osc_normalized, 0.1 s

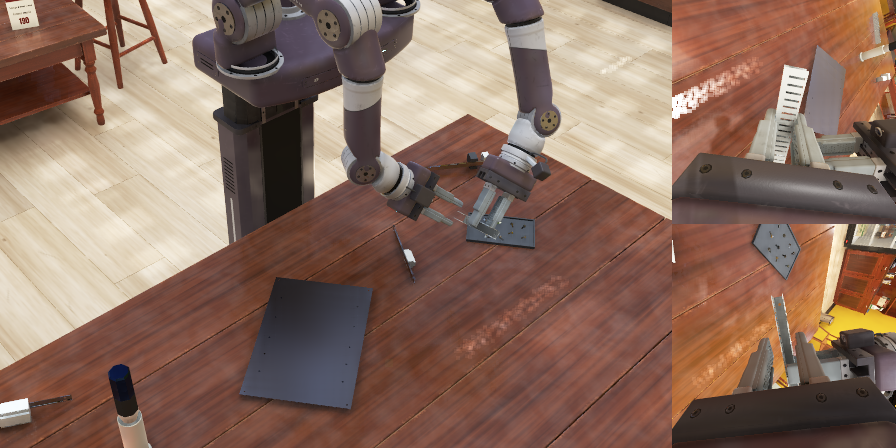R 452 -22 189, 41 68 -61, -7 69 72, 30. L 522 -7 192, 7 -68 -73, -64 -59 49, 22. Base. Camera 1261 -1045 1218, -57 52 -64, 67 75 1

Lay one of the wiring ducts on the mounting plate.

[0.010, 0.017, -0.012, -0.001, -0.006, -0.007, 0.36, 0.000, 0.000, 0.000, 0.000, 0.000, 0.000, 0.69, 0.000, 0.000, 0.000]
